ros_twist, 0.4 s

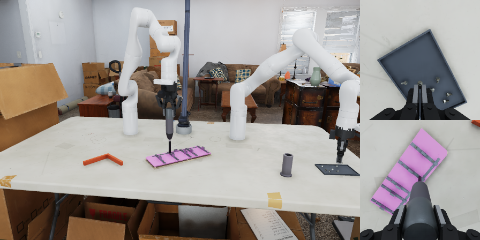R 389 -23 233, -1 0 -100, -26 -97 1, 37. L 425 746 59, 0 -1 -100, 91 -42 0, 2. Camera 1583 190 542, -95 -13 -28, -13 99 0

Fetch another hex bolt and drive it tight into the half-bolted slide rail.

right_twist: {linear: {x: 0.000, y: 0.001, z: -0.003}, angular: {x: 0.00, y: 0.00, z: 0.00}}
right_gripper: {position: 0.000}
left_twist: {linear: {x: -0.050, y: -0.151, z: 0.147}, angular: {x: -0.22, y: 0.01, z: -0.68}}
left_gripper: {position: 0.000}
